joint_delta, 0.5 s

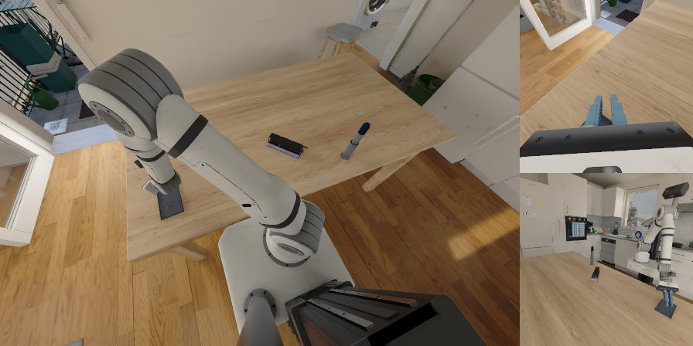R joints -47 40 124 14 -33 -11, 482 415 848, 60 46 -66, 66 -75 8, 14. Torso joints 488. Base. Camera -13 126 1504, 48 -18 -86, -35 -94 0

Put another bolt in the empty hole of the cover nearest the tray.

R466523477586474537500
